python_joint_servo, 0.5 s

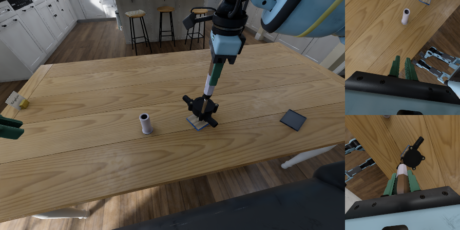R joints 137 41 -86 100 -75 102 -12, 505 -200 1032, 1 0 -100, 96 -29 1, 28. L joints 98 63 -32 128 -75 101 5, 403 254 1050, 21 -37 -91, -87 -50 0, 15. Torso joints 359. Base. Head -12 50. Camera 205 -16 1256, 63 -13 -77, -21 -98 0
right.servo_j([2.390, 0.717, -1.506, 1.739, -1.310, 1.776, -0.212])
right.gripper.move(0.028)
left.servo_j([1.715, 1.101, -0.553, 2.243, -1.304, 1.757, 0.089])
left.gripper.move(0.015)
torso.move(0.359)
base.move(0.000, 0.000, 0.000)
head.move(-0.207, 0.875)

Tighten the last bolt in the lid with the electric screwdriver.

right.servo_j([2.376, 0.718, -1.512, 1.742, -1.320, 1.763, -0.214])
right.gripper.move(0.000)
left.servo_j([1.717, 1.098, -0.554, 2.240, -1.305, 1.759, 0.089])
